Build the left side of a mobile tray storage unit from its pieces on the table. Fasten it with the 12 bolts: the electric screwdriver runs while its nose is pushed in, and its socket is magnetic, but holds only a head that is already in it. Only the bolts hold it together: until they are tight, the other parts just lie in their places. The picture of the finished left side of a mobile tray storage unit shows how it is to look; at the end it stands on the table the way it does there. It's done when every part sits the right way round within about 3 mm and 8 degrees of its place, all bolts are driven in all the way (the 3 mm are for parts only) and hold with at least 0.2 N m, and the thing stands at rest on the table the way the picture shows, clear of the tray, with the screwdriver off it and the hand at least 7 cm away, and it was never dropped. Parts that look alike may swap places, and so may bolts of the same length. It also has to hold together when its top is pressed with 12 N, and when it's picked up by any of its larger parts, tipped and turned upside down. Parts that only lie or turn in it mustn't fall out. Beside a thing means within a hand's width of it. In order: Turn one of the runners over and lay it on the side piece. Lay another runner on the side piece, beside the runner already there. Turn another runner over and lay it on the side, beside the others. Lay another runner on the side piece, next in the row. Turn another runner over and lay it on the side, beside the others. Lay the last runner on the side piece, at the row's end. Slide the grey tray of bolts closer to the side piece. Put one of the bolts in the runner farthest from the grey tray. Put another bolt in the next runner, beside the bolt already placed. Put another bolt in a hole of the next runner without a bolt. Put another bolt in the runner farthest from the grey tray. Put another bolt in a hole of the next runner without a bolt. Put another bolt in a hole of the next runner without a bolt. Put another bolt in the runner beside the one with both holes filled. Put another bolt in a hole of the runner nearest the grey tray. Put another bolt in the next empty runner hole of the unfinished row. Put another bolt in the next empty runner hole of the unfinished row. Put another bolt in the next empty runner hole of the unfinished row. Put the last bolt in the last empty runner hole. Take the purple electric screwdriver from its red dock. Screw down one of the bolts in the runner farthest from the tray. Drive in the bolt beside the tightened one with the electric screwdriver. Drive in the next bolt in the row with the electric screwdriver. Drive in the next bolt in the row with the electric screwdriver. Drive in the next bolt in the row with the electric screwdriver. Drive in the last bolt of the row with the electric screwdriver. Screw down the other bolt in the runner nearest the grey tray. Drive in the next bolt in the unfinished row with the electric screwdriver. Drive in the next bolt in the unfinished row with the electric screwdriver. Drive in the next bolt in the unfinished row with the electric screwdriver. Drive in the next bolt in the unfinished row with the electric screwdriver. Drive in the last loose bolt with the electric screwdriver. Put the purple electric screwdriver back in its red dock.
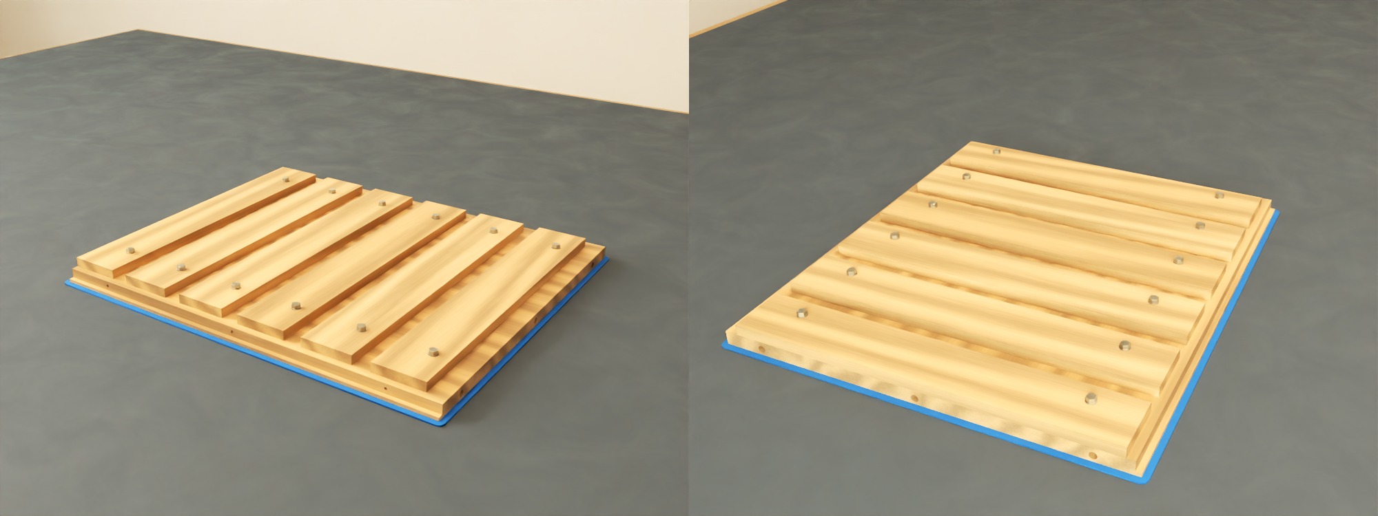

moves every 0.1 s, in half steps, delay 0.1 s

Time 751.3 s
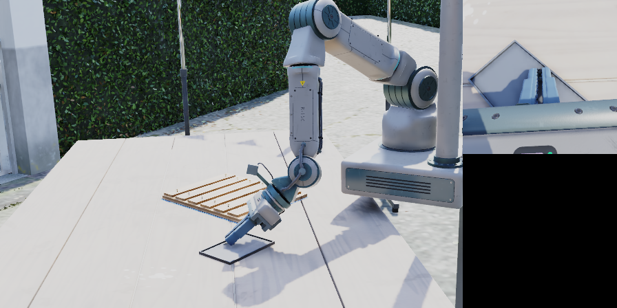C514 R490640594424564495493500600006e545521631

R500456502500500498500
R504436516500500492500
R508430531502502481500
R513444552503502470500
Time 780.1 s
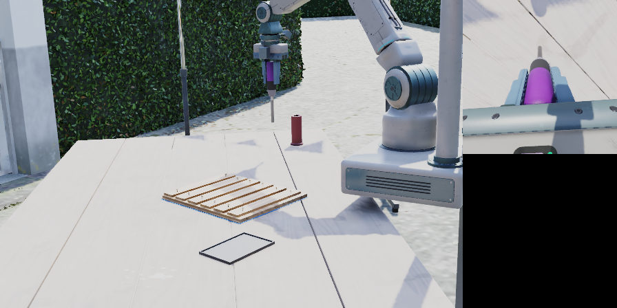C514 R525581791500600501578500437031e584495731

R436506409500502500500
R437506411500502500500
R437508411
R436512409500502500500
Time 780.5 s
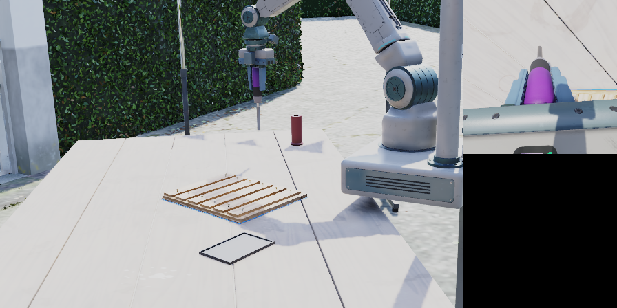C514 R513582773500600501576500435031e579492724

R434512407500504500500
R434514409
R437514413
R439512410500502500500
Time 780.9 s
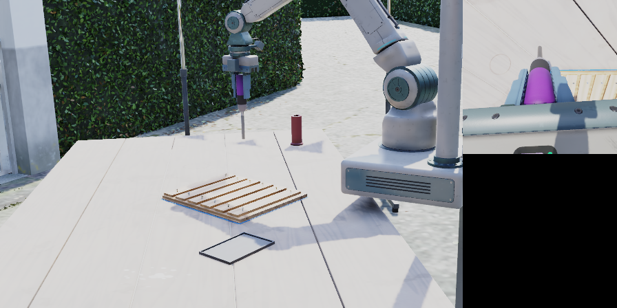C514 R500585754500600501575500434031e573492718

R438510408500504500500
R434510409
R434512409498502500500
R436512407498504500500
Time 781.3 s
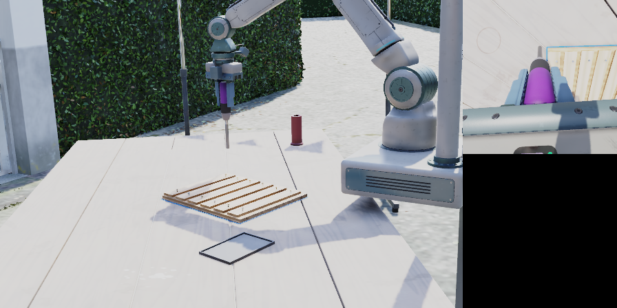C514 R487588736500600501574500433031e565494712

R440512406
R440510408500502502500
R439510410500502502500
R438510408
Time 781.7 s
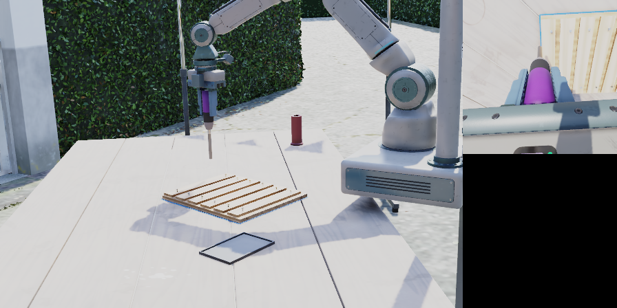C514 R474591717500600500573500431031e556497706

R435514405500504500500
R435514405
R436514409
R440510416500502500500
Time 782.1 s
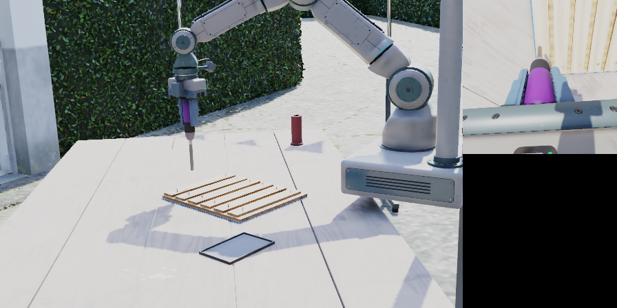C514 R461594698500600500571500430031e546504698

R449510426
R464516447500502502500
R479518472
R491510490
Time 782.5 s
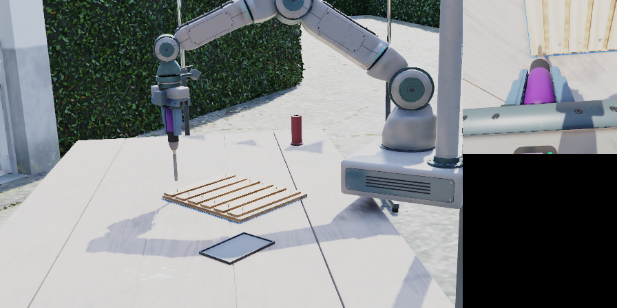C514 R452597685500600501570501429031e537512691

R498502499498500500500
hold
hold
hold
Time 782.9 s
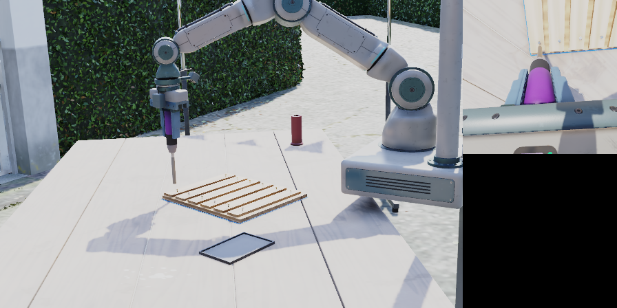C514 R451598685500600500570500429031e536514691

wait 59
R502500501
R506508509
R509512512
R507512511
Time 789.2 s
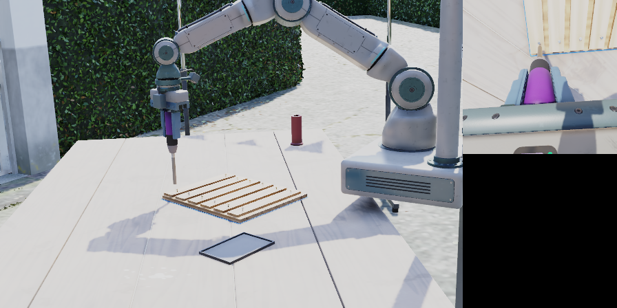C514 R452599686500600500570500429031e537513691

R503508503
R500508500
R500506498
R502506500
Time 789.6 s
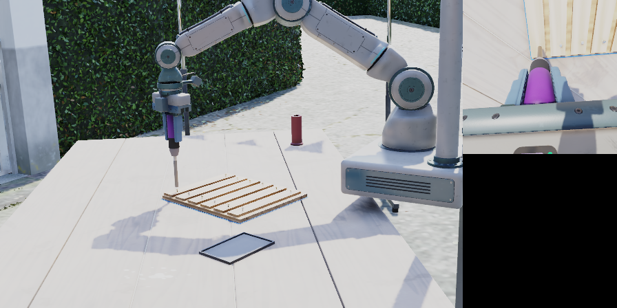C514 R453601687500600500570500429031e537514692

R502504500
R502504500
R500502500
hold
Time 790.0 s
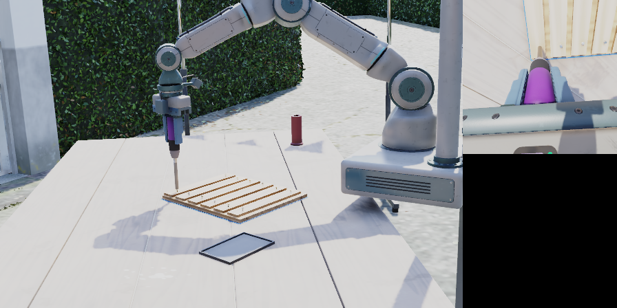C514 R453602686500600500570500429031e536514692

hold
hold
hold
hold
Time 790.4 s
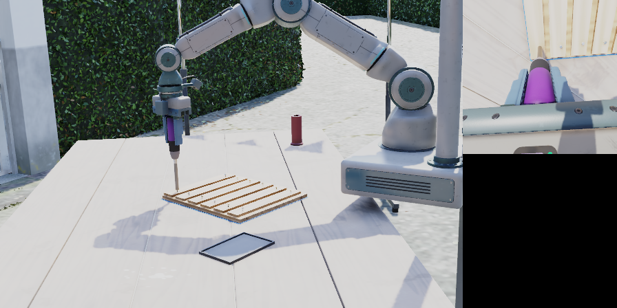C514 R453603686500600500570500429031e536514692

hold
hold
hold
R500500500
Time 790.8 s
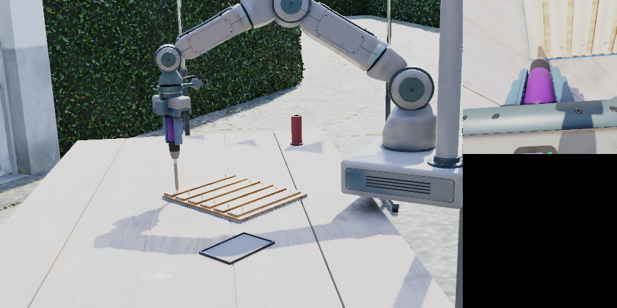C514 R453603686500600500570500429031e536514692

R500506500
R500510500
R500512500
R500512500
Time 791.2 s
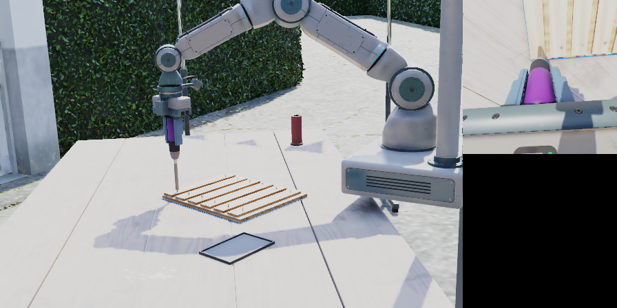C514 R453603686500600500570500429031e536515692

hold
hold
hold
hold
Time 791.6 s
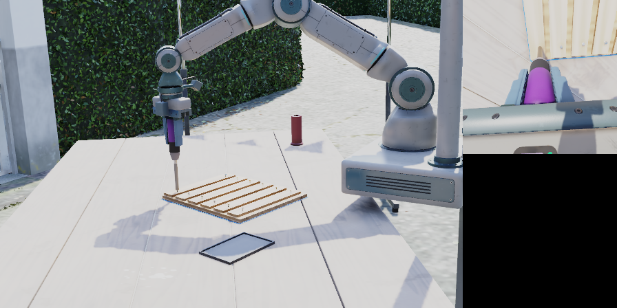C514 R453604686500600500570500429031e536515692

hold
R500510500
hold
hold
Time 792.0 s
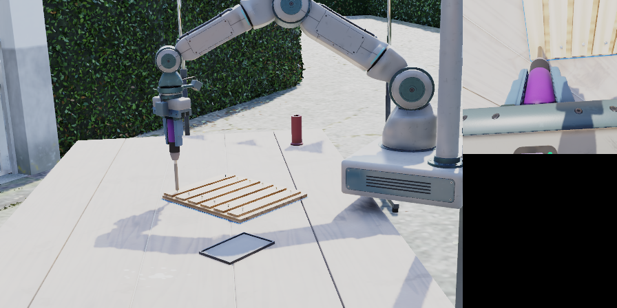C514 R453604686500600500570500429031e536515692

hold
R500510500
hold
hold
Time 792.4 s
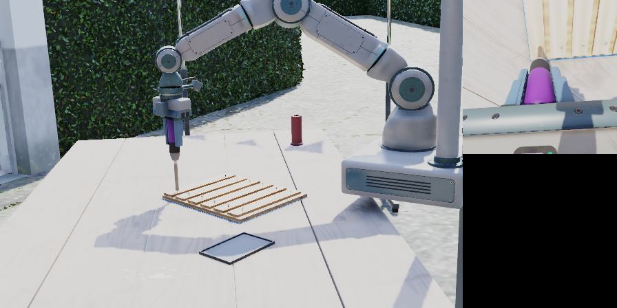C514 R453604686500600500570500429031e536515692

hold
R500510500
hold
hold
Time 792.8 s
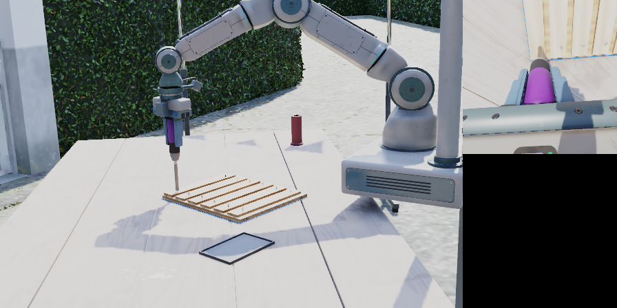C514 R453604686500600500570500429031e536515692

R500510500
hold
hold
R500510500
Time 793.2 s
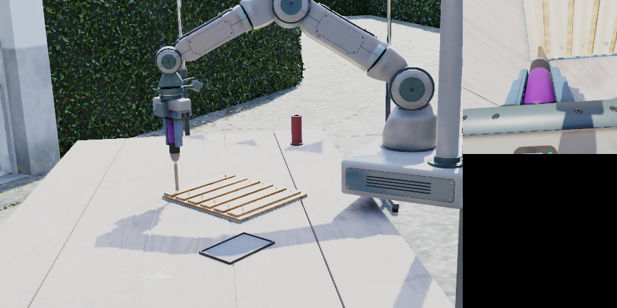C514 R453604686500600500570500429031e536515692

hold
R500512500
hold
R500510500
